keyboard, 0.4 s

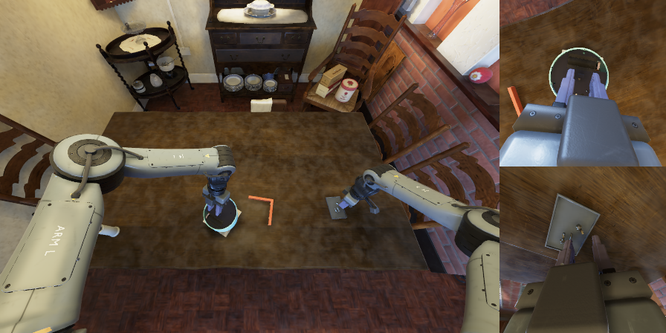R 479 826 233, 5 100 -6, 77 0 64, 34. L -147 701 170, -19 91 -37, -86 3 50, 30. Base. Head 0 62. Camera 880, 0 88 47, 100 0 0

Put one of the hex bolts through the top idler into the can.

R> f7 w1 k4 q8 l4 x23
